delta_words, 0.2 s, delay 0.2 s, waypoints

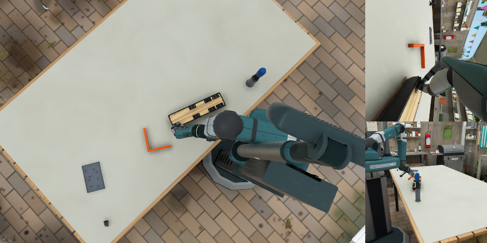R -29 1324 125, -42 72 55, -86 -12 -49, 0, tips 15 36 124, 16 55 126, 6 44 66. Base. Camera 1386, 1 99 11, 100 -1 0

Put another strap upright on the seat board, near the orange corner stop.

R left 1 down 5 tipaway 0 open 1t501505498i501494498m500500501 B500500500
